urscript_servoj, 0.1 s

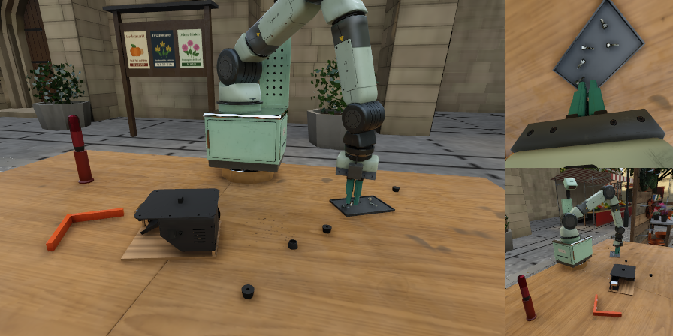R joints -55 54 2 110 12 19 57, 226 345 41, -9 2 -100, 22 98 0, 8. Camera 934 229 353, -92 -21 -32, -22 97 0
servoj([-0.9607, 0.9453, 0.0304, 1.9113, 0.2029, 0.3281, 1.0012])
rq_move(233)

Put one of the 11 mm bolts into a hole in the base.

servoj([-0.7365, 0.8988, 0.1235, 1.9331, 0.2341, 0.4215, 0.9113])
rq_move(255)
